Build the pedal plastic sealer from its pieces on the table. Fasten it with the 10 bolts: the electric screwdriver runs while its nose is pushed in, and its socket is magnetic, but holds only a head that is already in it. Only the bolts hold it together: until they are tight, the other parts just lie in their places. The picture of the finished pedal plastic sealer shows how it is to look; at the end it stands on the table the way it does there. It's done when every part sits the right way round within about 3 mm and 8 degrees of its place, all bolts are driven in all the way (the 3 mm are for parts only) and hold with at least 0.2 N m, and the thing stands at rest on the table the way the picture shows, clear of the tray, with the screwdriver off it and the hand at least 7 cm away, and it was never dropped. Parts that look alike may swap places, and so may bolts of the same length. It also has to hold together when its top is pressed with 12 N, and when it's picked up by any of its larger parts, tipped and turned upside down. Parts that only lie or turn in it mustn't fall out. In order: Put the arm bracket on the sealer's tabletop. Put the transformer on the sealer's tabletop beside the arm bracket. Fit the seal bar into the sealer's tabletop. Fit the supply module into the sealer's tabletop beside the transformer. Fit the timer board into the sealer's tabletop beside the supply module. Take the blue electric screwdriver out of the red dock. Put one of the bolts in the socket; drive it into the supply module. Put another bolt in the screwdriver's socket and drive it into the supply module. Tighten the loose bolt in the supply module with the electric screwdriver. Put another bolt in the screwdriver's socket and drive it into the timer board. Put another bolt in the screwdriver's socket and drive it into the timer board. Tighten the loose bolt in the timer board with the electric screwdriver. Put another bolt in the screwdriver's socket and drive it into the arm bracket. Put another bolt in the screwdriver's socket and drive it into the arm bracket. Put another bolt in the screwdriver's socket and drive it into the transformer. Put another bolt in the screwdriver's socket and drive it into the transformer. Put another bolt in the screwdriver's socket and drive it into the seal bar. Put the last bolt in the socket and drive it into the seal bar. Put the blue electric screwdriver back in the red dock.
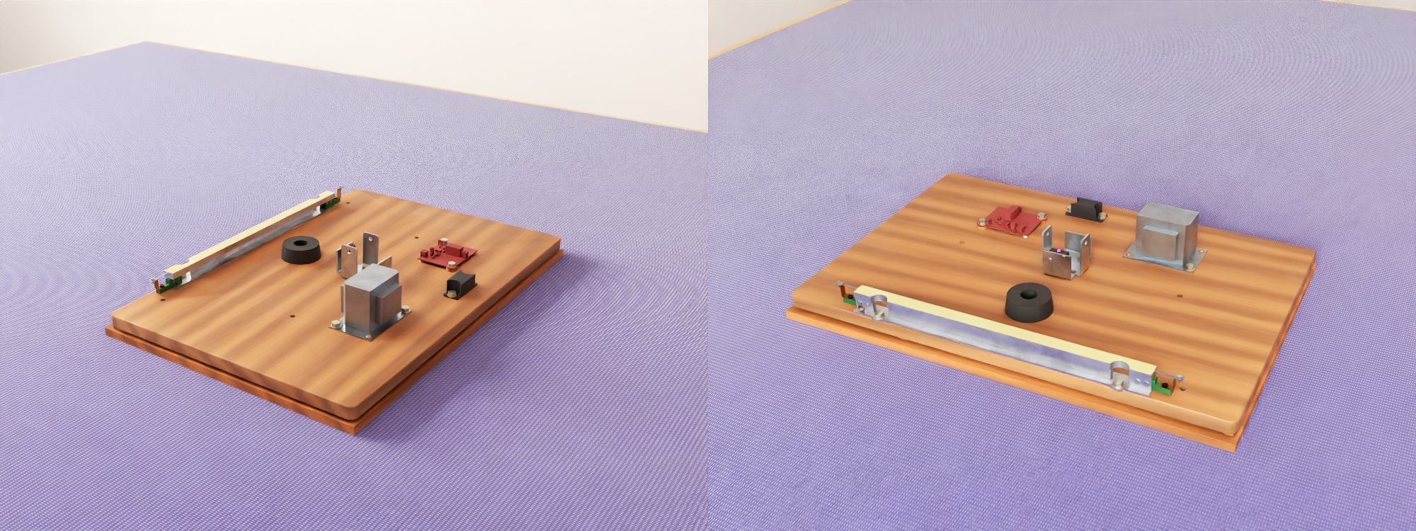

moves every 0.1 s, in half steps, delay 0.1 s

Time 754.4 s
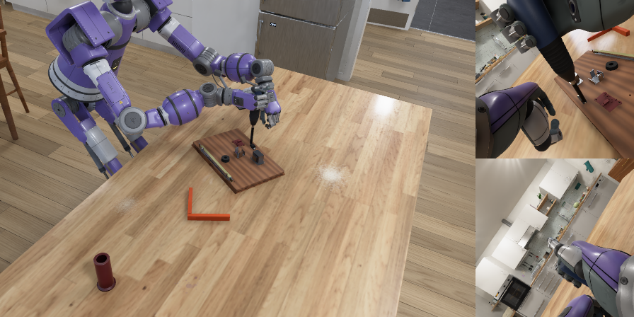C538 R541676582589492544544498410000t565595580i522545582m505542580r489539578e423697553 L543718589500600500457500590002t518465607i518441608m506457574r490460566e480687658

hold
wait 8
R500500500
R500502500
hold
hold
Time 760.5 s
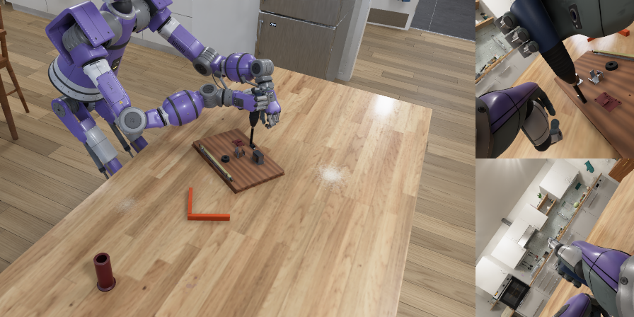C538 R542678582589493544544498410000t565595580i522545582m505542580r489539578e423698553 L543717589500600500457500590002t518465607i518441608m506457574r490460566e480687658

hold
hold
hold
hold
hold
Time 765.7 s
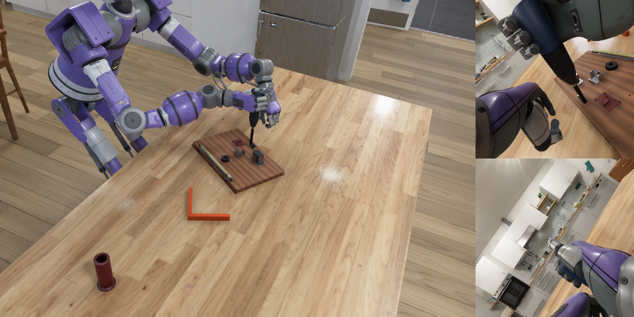C538 R542678582589493544544498410000t565595580i522545582m505542580r489539578e422698553 L543717589500600500457500590002t518465607i518441608m506457574r490460566e480687658

R500508500
hold
hold
hold
R499506498
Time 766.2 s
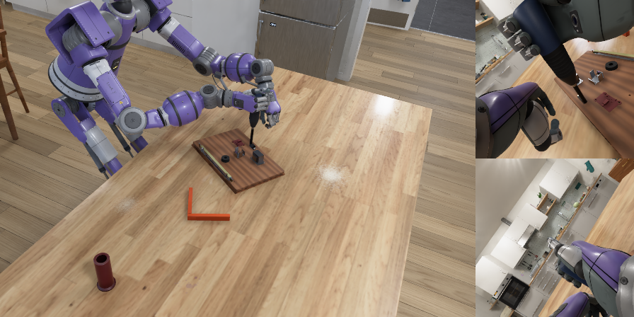C538 R542679582589493544544498410000t565595580i522545582m505542580r489539578e422698553 L543717589500600500457500590002t518465607i518441608m506457574r490460566e480687658

hold
hold
hold
hold
hold
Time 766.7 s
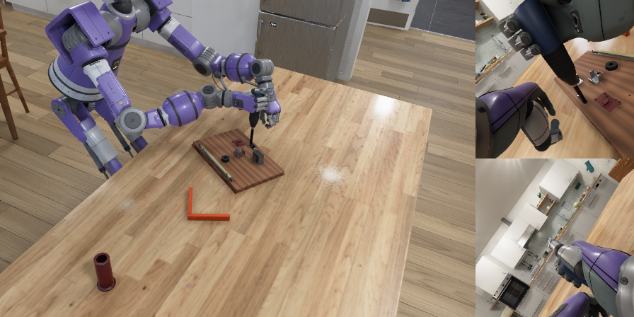C538 R542679582589493544544498410000t565595580i522545582m505542580r489539578e422698553 L543717589500600500457500590002t518465607i518441608m506457574r490460566e480687658

hold
Ri500500495
R501506497502500499500i500500494m500501495r500500496
hold
hold
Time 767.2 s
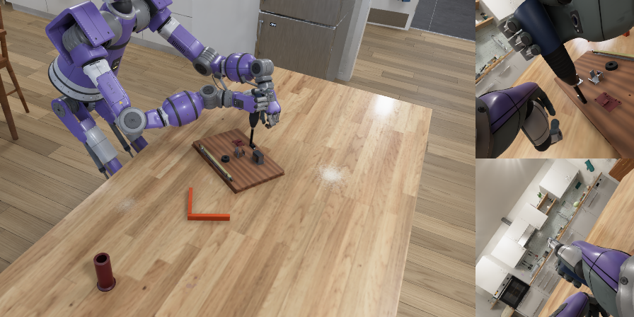C538 R542679582589493545545498411000t566595580i521544582m505541579r489539577e422698553 L543717589500600500457500590002t518465607i518441608m506457574r490460566e480687658

R500506500
hold
hold
hold
hold
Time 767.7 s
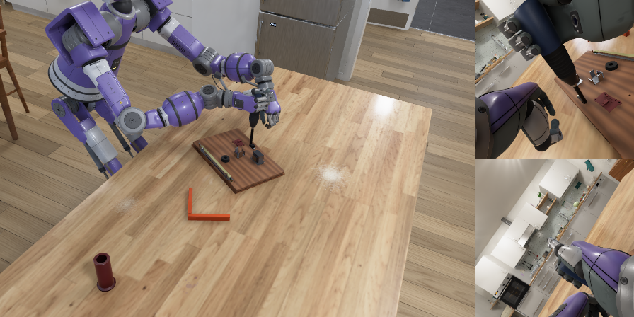C538 R542679582589493545545498411000t566595580i521544582m505541579r489539577e422698553 L543717589500600500457500590002t518465607i518441608m506457574r490460566e480687658

hold
hold
hold
hold
hold
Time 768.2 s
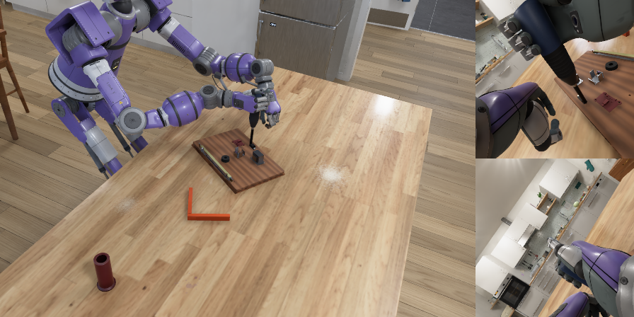C538 R542679582589493545545498411000t566595580i521544582m505541579r489539577e422698553 L543717589500600500457500590002t518465607i518441608m506457574r490460566e480687658

hold
hold
hold
hold
hold
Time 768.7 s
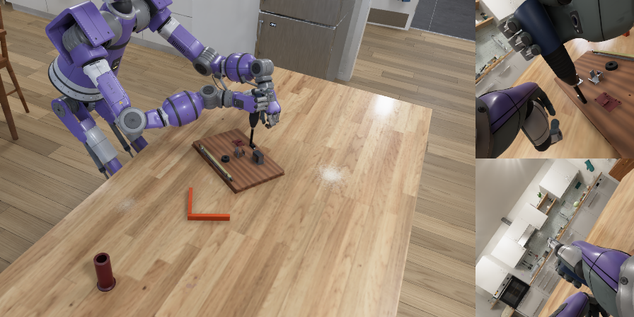C538 R542679582589493545545498411000t566595580i521544581m505541579r489539577e422698553 L543717589500600500457500590002t518465607i518441608m506457574r490460566e480687658

hold
hold
hold
hold
hold
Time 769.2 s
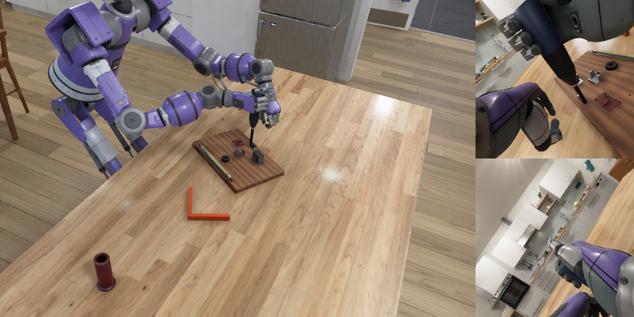C538 R542679582589493545545498411000t566595580i521544581m505541579r489539577e422698553 L543717589500600500457500590002t518465607i518441608m506457574r490460566e480687658

hold
hold
hold
hold
hold
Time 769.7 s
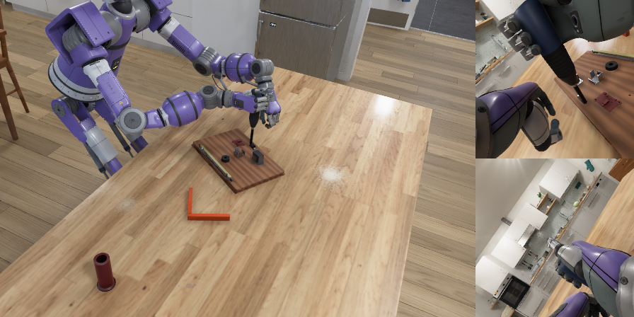C538 R542679582589493545545498411000t566595580i521544581m505541579r489539577e422698553 L543717589500600500457500590002t518465607i518441608m506457574r490460566e480687658

hold
hold
hold
hold
hold
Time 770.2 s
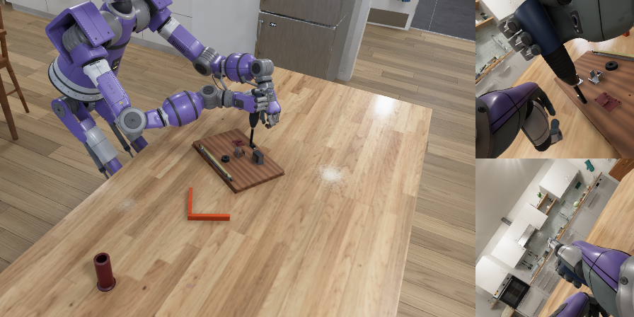C538 R542679582589493545545498411000t566595580i521544581m505541579r489539577e422698553 L543717589500600500457500590002t518465607i518441608m506457574r490460566e480687658

hold
hold
hold
hold
hold
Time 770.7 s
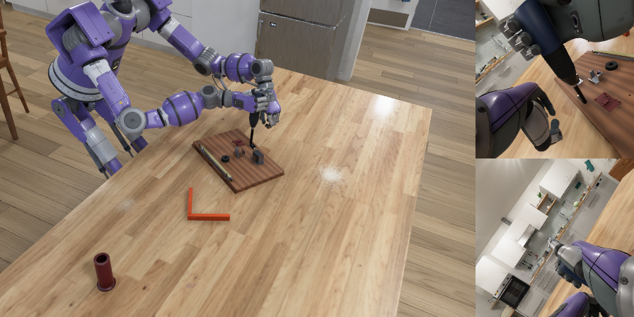C538 R542679582589493545545498411000t566595580i521544581m505541579r489539577e422698553 L543717589500600500457500590002t518465607i518441608m506457574r490460566e480687658

hold
hold
hold
hold
L503500496
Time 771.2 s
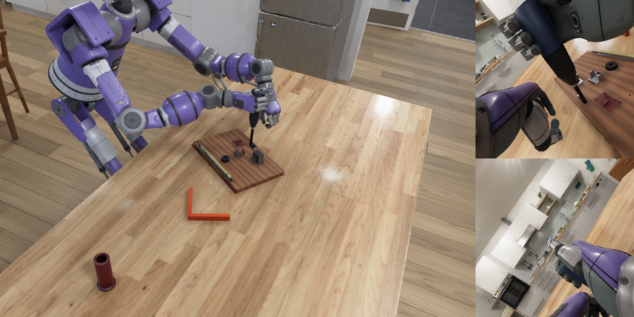C538 R542679582589493545545498411000t566595580i521544581m505541579r489539577e422698553 L543717589500600500457500590002t518465607i518441608m506457574r490460566e480687658

R500504500 L506502490
R499500498 L510502484
R499496498e501496497 L512500480
R501490497 L514498479
R502484499 L513500482
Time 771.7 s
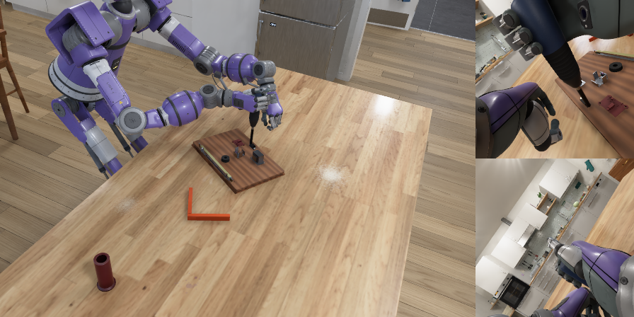C538 R542678582589493545545498411000t565595580i521544581m505541579r489539577e422697553 L545717585500600500457500590002t518465607i518441608m506457574r490460566e482683654

R500470500500500500500 L508500489
R498458501 L502498495
R499456494 L500500500
R507452487498502501500e513488495
R511460481498504501500
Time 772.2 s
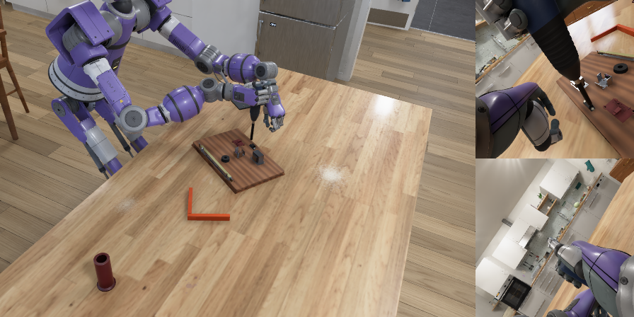C538 R542668580589492544544498410000t565595580i521544581m505541579r489538577e425695551 L546718584500600500457500590002t518465607i518441608m506457574r490460566e482682652

R511474478500504500500 L500500500
R511496477500504500500
R509516482
R506530490498502501500
R503532496
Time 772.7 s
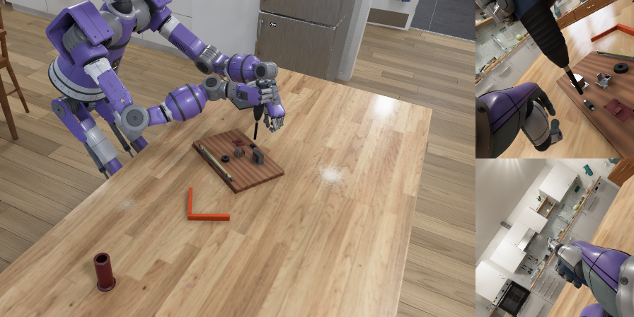C538 R545669576590492542542498409000t565595580i521544581m505541579r489538577e425695552 L546718584500600500457500590002t518465607i518441608m506457574r490460566e482682652

R503528501
R501518502
R501510502
hold
hold
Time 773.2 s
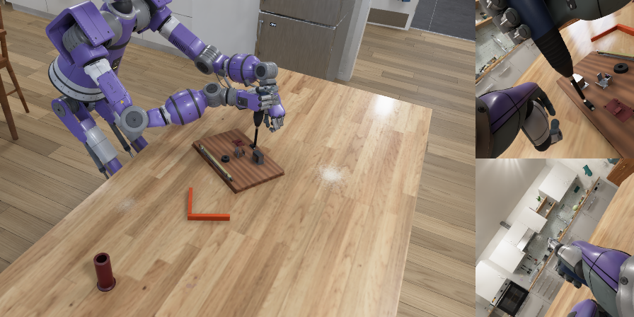C538 R545673576591492542542498409000t565595580i521544581m505541579r489538577e424697554 L546718584500600500457500590002t518465607i518441608m506457574r490460566e482682652

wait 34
R500502500
R500510500
R500514500e498502501
R500512500
R500506500
